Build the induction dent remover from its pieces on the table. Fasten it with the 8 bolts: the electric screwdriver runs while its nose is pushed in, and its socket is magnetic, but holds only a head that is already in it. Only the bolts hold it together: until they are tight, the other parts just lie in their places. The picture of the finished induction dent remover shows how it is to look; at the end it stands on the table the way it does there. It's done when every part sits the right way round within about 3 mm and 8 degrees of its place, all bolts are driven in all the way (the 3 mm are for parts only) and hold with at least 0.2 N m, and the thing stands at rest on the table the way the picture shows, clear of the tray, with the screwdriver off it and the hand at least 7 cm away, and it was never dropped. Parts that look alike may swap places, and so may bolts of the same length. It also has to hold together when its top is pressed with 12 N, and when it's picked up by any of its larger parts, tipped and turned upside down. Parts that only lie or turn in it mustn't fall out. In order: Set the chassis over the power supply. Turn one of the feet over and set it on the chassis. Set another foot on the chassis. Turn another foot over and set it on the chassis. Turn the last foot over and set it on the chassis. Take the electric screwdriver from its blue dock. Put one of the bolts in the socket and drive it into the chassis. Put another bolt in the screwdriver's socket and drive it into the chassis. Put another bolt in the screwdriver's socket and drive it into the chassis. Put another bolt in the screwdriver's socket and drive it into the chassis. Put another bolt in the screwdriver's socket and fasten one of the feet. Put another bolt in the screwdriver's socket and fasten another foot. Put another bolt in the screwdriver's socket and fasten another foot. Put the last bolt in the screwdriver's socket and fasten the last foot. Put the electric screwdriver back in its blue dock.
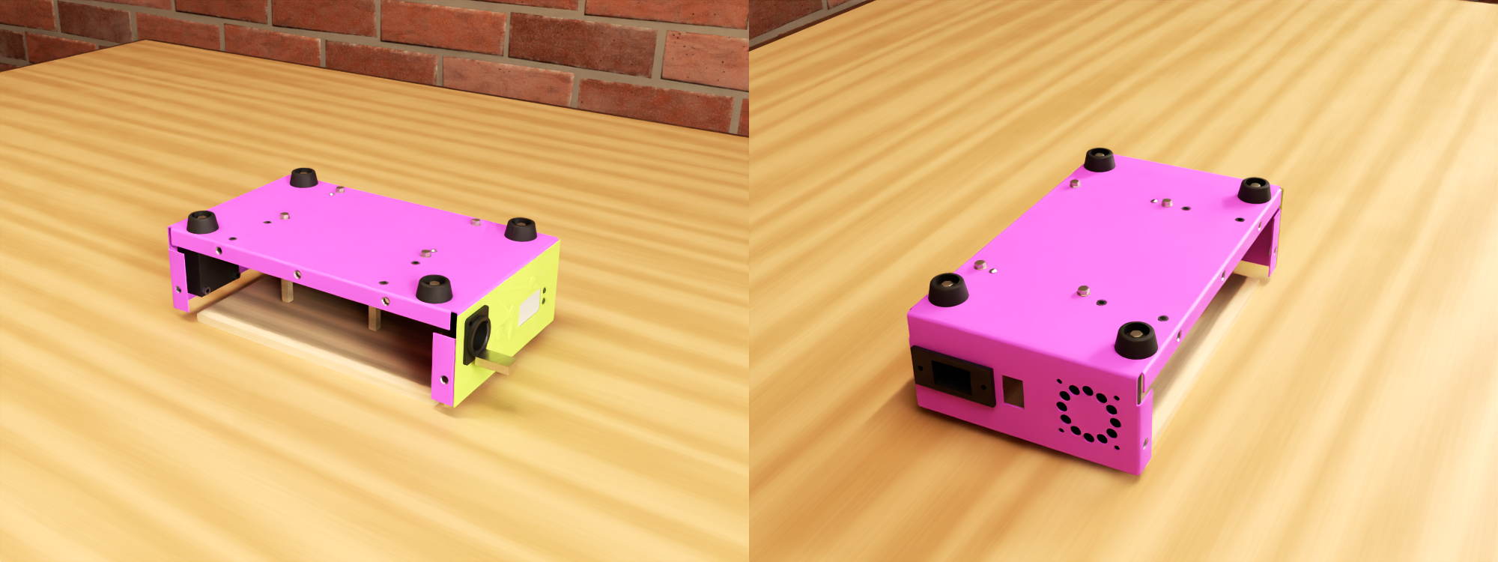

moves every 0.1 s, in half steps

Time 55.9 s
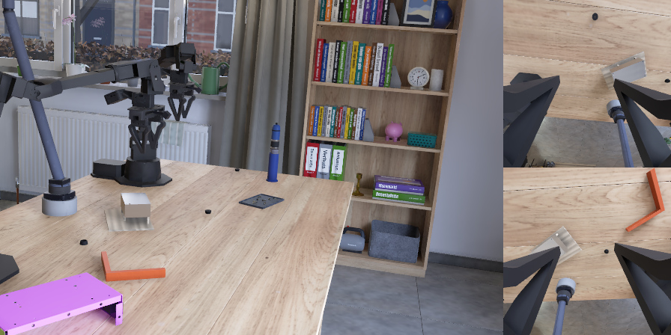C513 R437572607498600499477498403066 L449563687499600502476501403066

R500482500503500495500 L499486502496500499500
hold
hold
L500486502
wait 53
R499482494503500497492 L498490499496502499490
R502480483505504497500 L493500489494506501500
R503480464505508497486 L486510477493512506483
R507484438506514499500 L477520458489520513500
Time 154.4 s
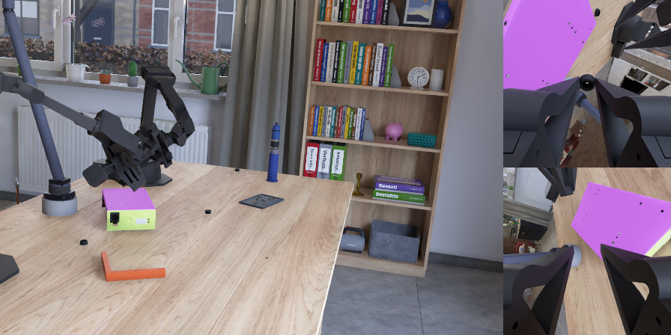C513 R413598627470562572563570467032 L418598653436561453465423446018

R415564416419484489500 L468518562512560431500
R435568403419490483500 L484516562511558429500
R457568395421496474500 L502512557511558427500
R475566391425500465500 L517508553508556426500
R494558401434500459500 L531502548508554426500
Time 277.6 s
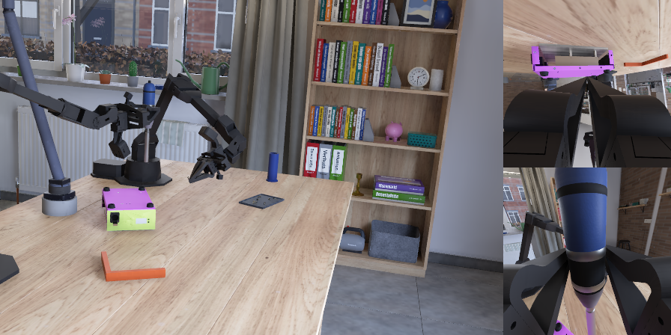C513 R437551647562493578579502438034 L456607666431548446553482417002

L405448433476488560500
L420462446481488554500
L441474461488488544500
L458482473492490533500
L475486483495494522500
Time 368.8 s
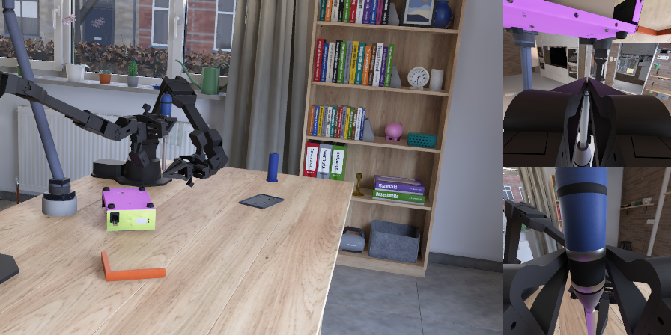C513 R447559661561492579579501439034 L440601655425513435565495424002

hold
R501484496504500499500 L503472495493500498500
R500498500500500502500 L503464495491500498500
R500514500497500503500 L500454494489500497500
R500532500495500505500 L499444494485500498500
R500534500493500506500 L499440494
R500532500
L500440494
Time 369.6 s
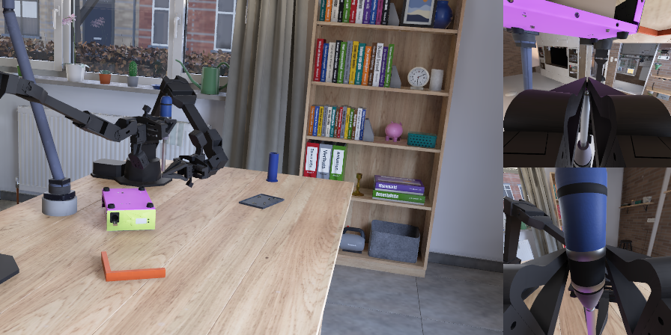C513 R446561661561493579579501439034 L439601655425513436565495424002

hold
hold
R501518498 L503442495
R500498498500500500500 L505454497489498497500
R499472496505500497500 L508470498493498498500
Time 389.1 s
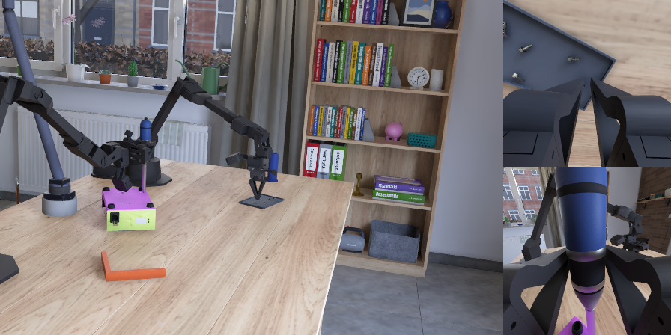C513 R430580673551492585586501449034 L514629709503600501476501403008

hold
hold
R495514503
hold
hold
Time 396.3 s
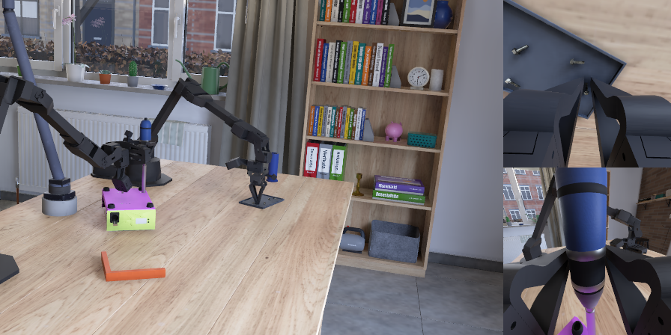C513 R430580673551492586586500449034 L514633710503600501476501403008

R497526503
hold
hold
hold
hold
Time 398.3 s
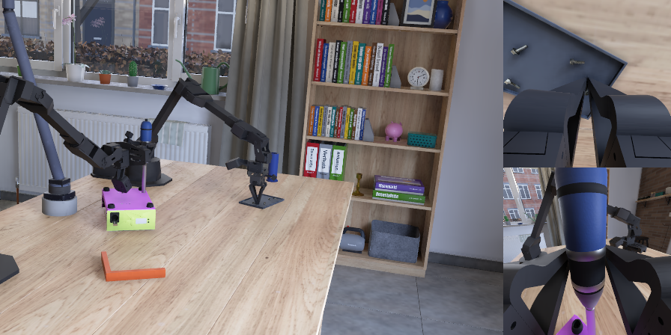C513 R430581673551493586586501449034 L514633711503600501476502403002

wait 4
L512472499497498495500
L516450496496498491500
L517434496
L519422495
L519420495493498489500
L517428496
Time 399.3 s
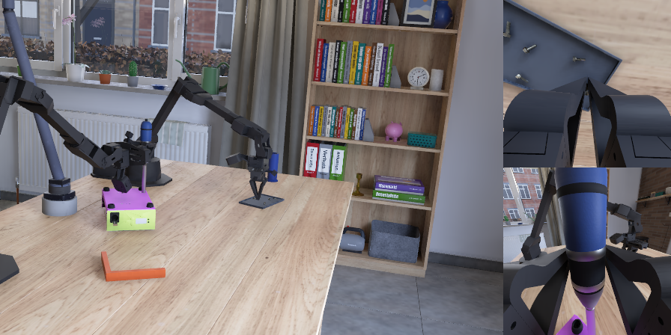C513 R430581673551493586586501449034 L514629711502600501476502403002

L516440496
hold
hold
hold
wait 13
L508458490494498493500
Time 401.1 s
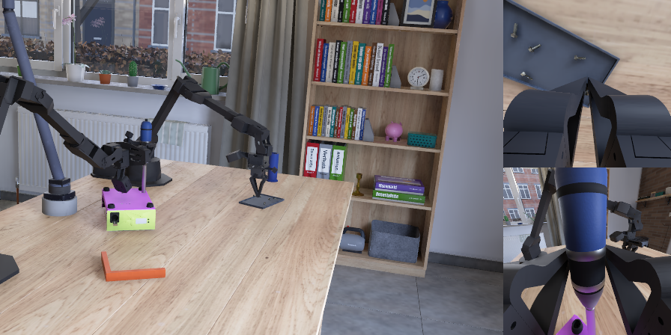C513 R430581673551493586586501449034 L514627711503600501476502403002

L495458481491496496500
L478458468488494503500
L455458453484490512500
L429460437479486522500
L406460422475482531500
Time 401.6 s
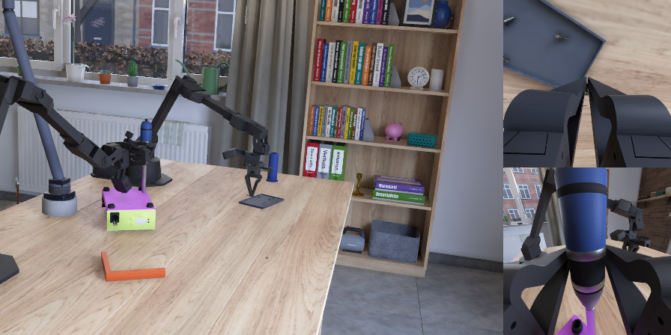C513 R430581673551493586586501449034 L506626705492600494483493402002

L391460410470480538500
L381462404470478545500
L376460401469476549500
L374454401469476551500
L373444404470474553500
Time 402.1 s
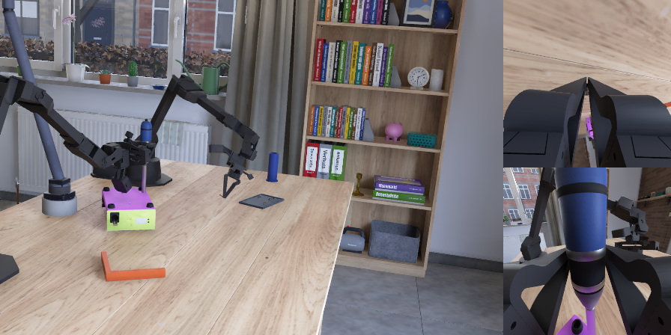C513 R430581673551493586586501449034 L483624687462589474505474404002

L372436406471474557500
L374428408474474560500
L378422409475474564500
L381412410476474568500
L383404412476474570500
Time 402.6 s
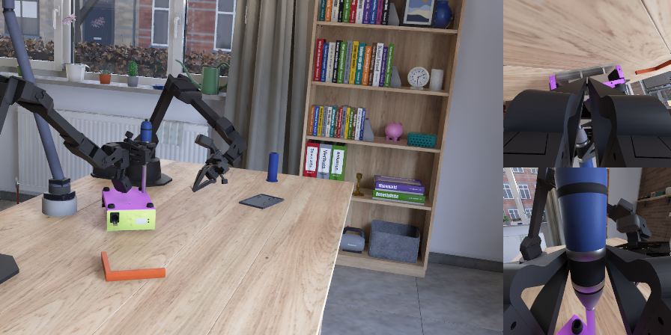C513 R430581673551493586586501449034 L459614670436561453536470412002

L391408418479474573500
L401418424484474576500
L418430436489476571500
L436444448493480564500
L455460462496484550500
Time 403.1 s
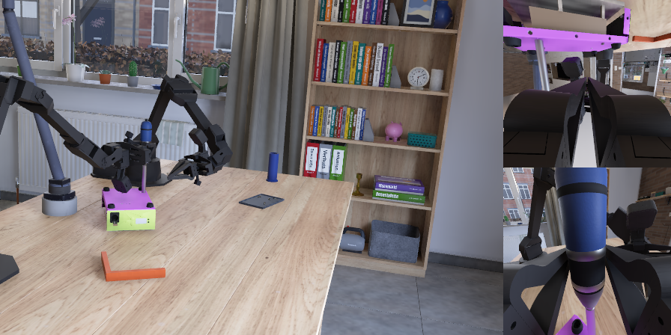C513 R430581673551493586586501449034 L442603657425523438561488421002

L471472474497488538500
L484480483498492523500
L492486492497496513500
hold
hold
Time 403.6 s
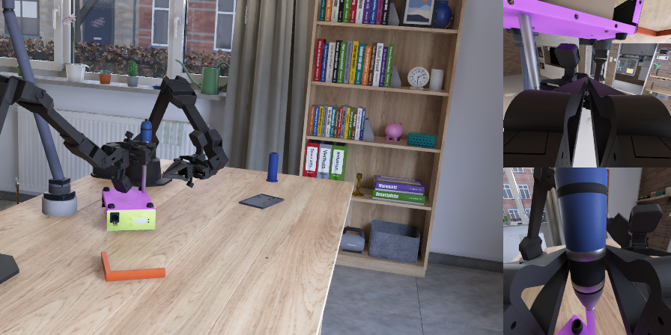C513 R430581673551493586586501449034 L440601655425513435565496424002

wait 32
R497514503496498501500 L498486499
R498504500498500500500 L500484498
R500492500502500500500 L501482498496500499500
R502478501505500497500 L503480495495500497500
R502464501507500496500
R502452500511500493500
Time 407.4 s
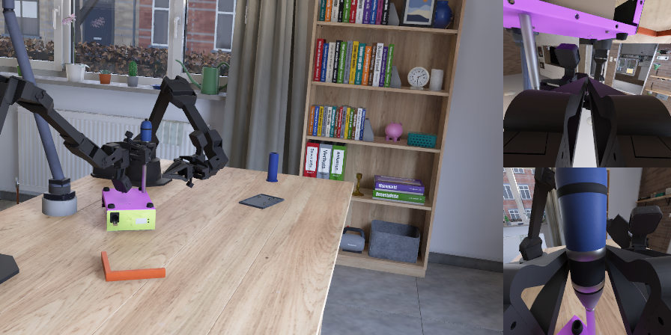C513 R430581673551493586586501449034 L440601655425513435565496424002

R502440500513500493500
R504432499
R504422499
R506406499
R506388499
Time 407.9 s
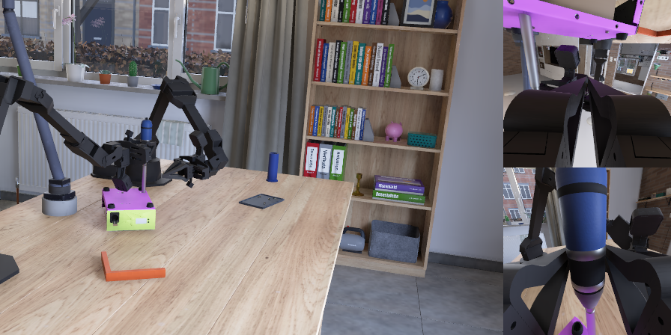C513 R430580673551494586586500449034 L440601655425513435565496424002

R503370497
R505346495
R505328488520502489500
R512338483
R520346474516506492500
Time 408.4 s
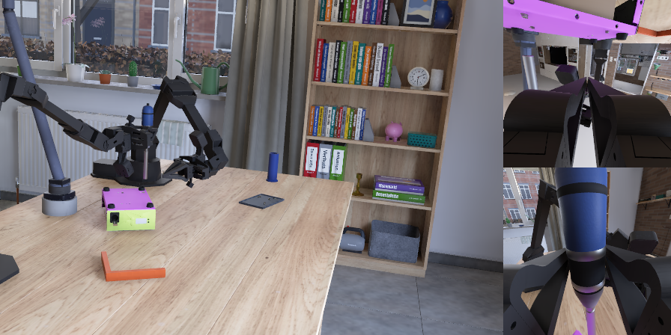C513 R431568674551494586586501449034 L440601655425513435565496424002

R532346463516510490500
R541348451516514490500
R550356442516516490500
R553372439516516490500
R552402444514514490500
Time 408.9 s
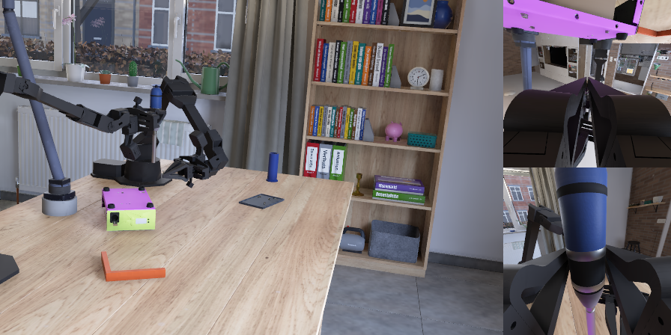C513 R439555667557492582582501443034 L440601655425513435565496424002

R544446454509512494500
R533474465507508494500
R521484476
R512490483
R509490487
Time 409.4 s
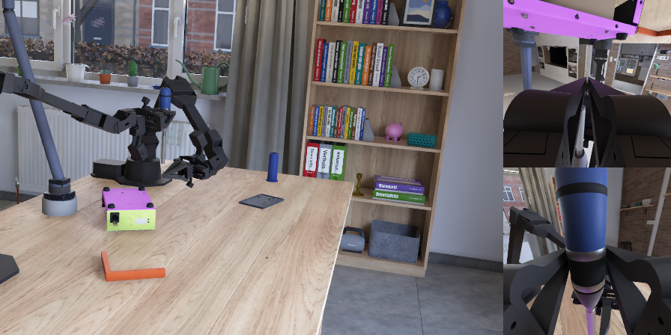C513 R446555662561491579579501439034 L440601655425513435565496424002

R506488490
R504484493
R504480493
hold
hold
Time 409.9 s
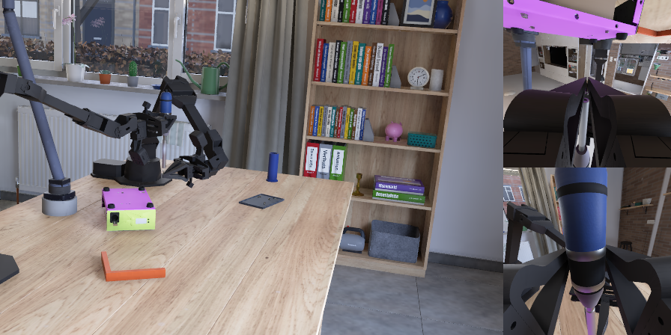C513 R446558661561491579579501439034 L440601655425513435565496424002

R502470493
hold
hold
hold
hold
hold
hold
hold
hold
hold
hold
hold
hold
hold
hold
hold
hold
L503480497
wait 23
R500468494
R498470492
hold
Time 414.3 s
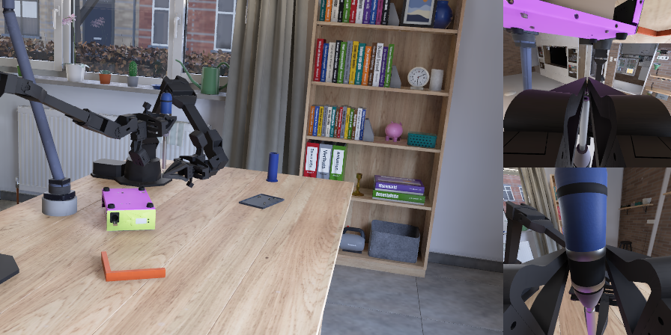C513 R447558661561492579579501439034 L440601655425513435565496424002

R498472492
R500472492
R500472492
R500474494
R502476493
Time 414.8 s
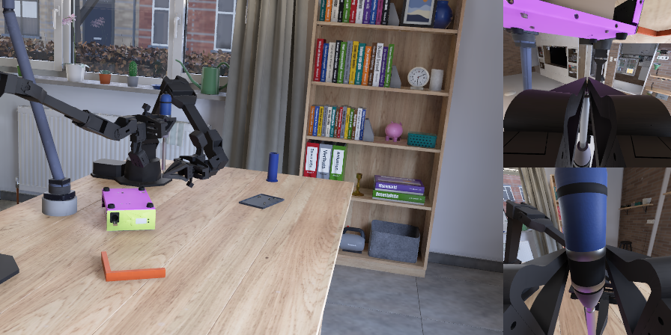C513 R446559661561491579579501439034 L440601655425513435565496424002

R502476493
hold
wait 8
R502476493505502497500 L503476495
R501488496504500499500 L500468494491500498500
R499502496500500502500 L500458494489500497500
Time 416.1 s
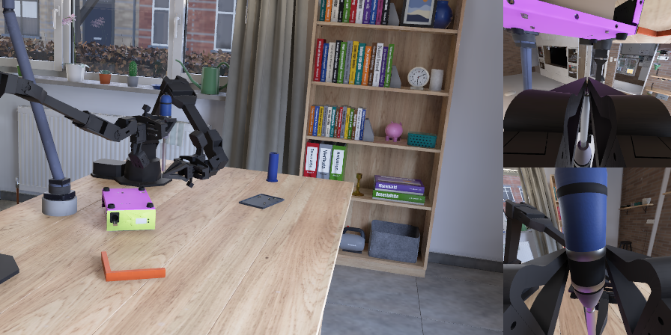C513 R446560661561491579579501439034 L440601655425513435565496424002

R500520498497500503500 L498450492487500497500
R500532498493500506500 L498444490485500498500
R502532500 L500442492
L500442492
hold
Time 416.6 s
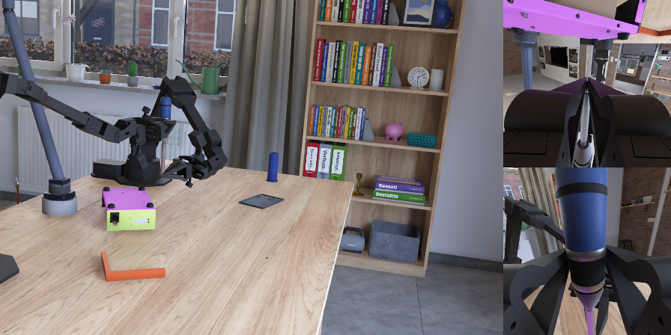C513 R446562661561493579579501439034 L439601655425513436564496424002

R503522497
hold
R503510497 L504446493
R501484496501502498500 L505460495489498497500
R501462496507502494500 L505472497493498498500
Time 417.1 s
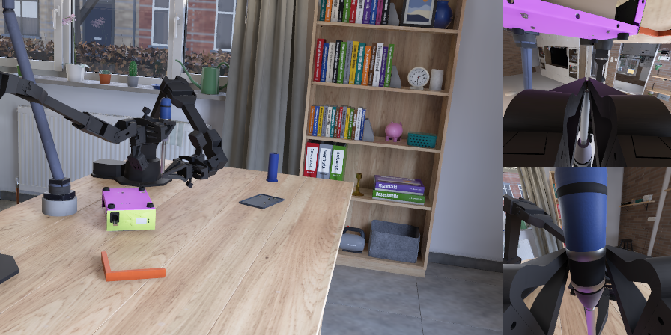C513 R446562661561493579579502439034 L439602655425513436564496424002

R501458496 L505474497
hold
hold
hold
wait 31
L503472497493498498514
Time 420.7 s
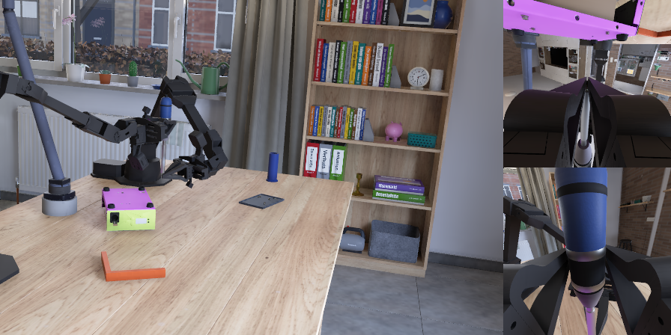C513 R446561661562493578579502438034 L439602655425514435565496424002

L503472497493498498511
R497462497507500494500
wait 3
R498460499
R498458499 L503474497
R498456499509500494500 L504474499
L509470502
L512464505492500494500
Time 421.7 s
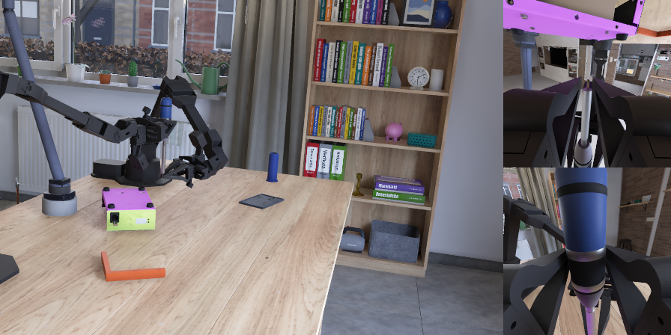C513 R447561661562493578579501438034 L439602655425513435565496424013

L513454509489502488500
R493454496 L511442512485506481500
R483450488510498491500 L507420511481512472500
R471450476 L497398505474516461500
R457464461509496494500 L485380500469522450500
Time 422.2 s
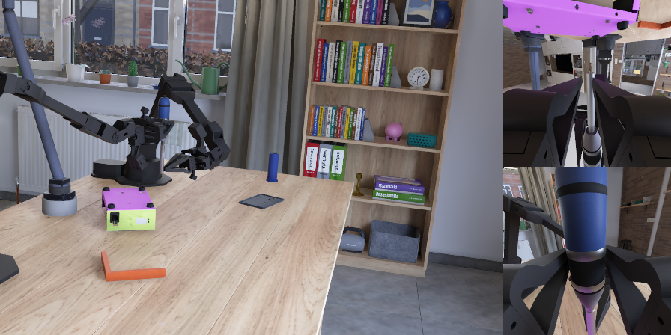C513 R445562660561493579579501439034 L440595657423520439559484421013

R443468446 L472382497469526440500
R427472432 L459390494469532432500
R419482421510496491500 L451398492469534425500
R417490422510494491500 L452408491470534423500
R423494431 L454418491470534421500
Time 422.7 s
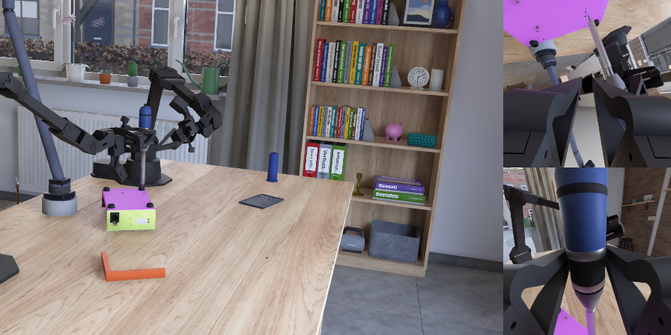C513 R433568647560493580580501440034 L433581656425545451527452416013

R437494446507496494500 L463428491472532420500
R449496461 L471440491472528420500
R464500480 L479458491475522424500
R475502492507498494500 L485474491478518429500
R483498498 L492484492480514437500
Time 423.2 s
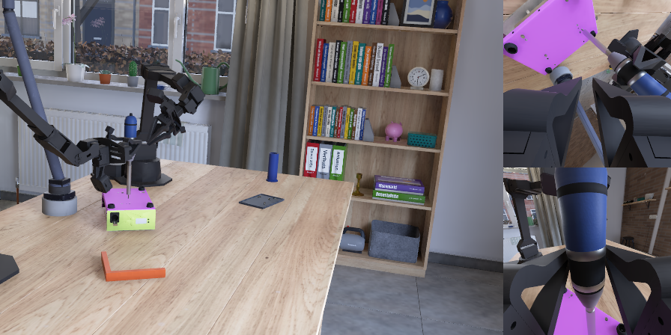C513 R425574641559493581581501441034 L428578654446571456485440422013

R488498501 L496490493483510447500
R492496502 L499496496486506460500
R492490502505500495500 L500498500489502472500
R495486503
hold
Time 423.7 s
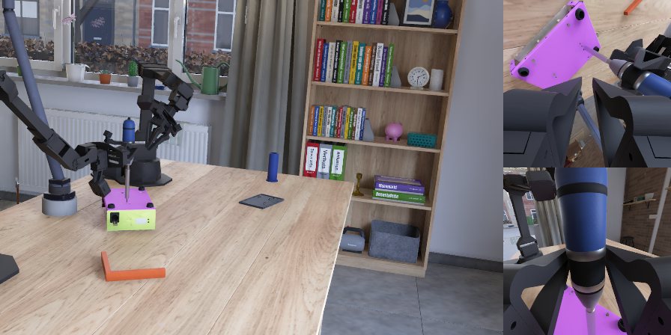C513 R425576641559493581581501441034 L429581653461580454470441425013

hold
hold
L494474501
hold
hold
hold
hold
hold
hold
hold
hold
hold
hold
hold
hold
hold
L494474501
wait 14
R495478503
R495480503
R493482504
R495484503
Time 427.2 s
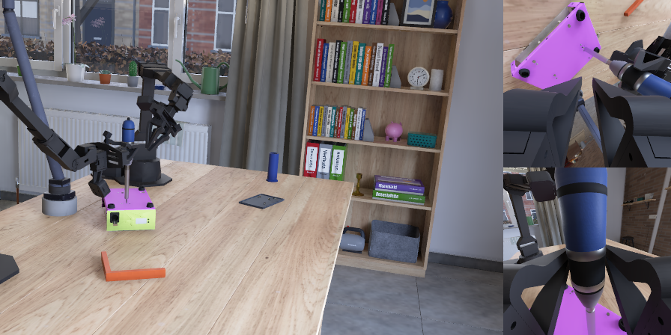C513 R424577641559493581581501441034 L429582654461580454470442425013

R495486503
R497486503
R497486503
R497486503
R497486505
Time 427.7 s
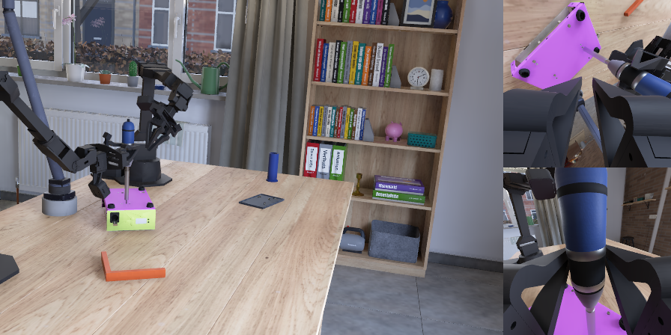C513 R424578641559492581581501441034 L429582654461580454470442425013

hold
hold
hold
R497480503
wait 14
R497480503 L500476500493502496503
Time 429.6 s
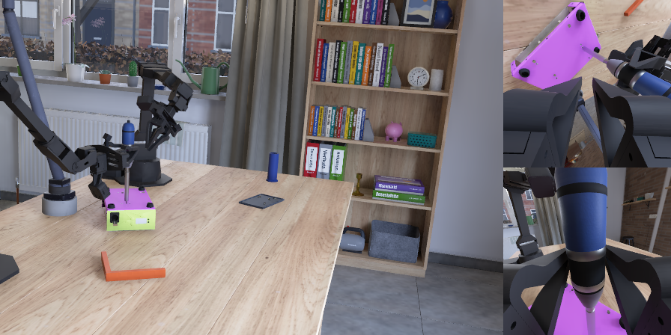C513 R424579641559493581581501441034 L429582654461580454470442425014

L514484499494502493500
R497482503 L533492498494504491495
R497484503 L555502499494506485500
R497486503 L581510502495508479494
R497484505 L604516511495510472500
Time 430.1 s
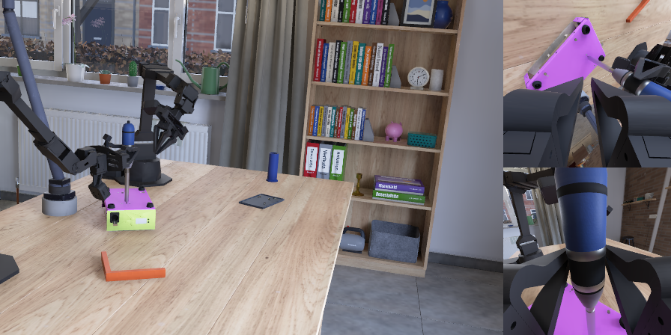C513 R424579641559493581581501441034 L436585654465582455462444427009

R500484506 L620520519496514468500
R500490506501500498500 L633528529497518464500
R500496506 L641532535499520463500
R500504506498498500500 L640534541501520463500
R500512506496498501500 L639532546503522464500
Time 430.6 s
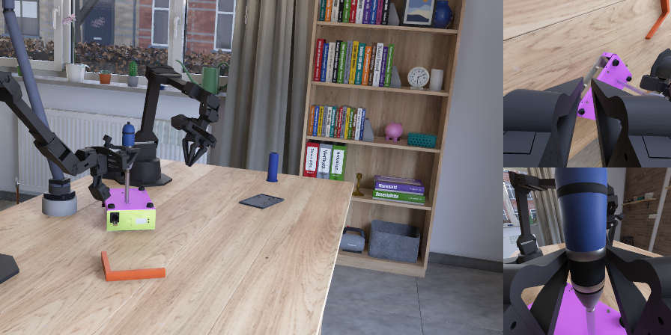C513 R424580641559493581581501441034 L461594662478589461440456433009

R500518506495498503500 L637530552506522466500
R501522506 L634528559508524467500
R501522504495500505500 L632526568509524469500
L632524576511524470500
L630524583512524472500
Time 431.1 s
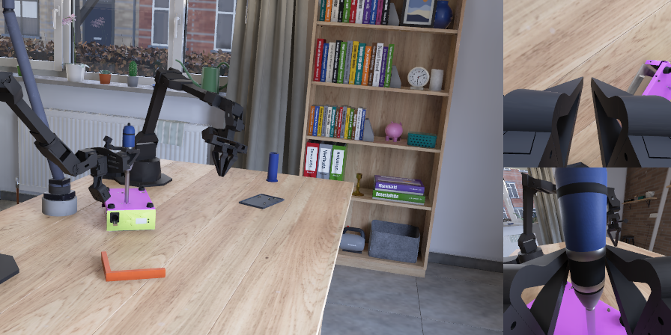C513 R424581641559494581581501441034 L485603675490595471422475443009

L627526586514524474500
L620526592515526476500
L614526595517526477500
L612524600517526479500
L608522603518526481500
